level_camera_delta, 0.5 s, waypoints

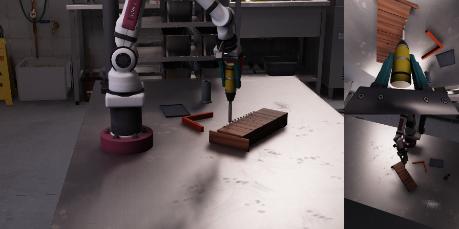R 192 435 1705, 16 94 31, -89 0 45, 37. Camera 621, 0 30 95, 100 1 0

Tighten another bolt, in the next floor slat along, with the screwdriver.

R499500500500500500490
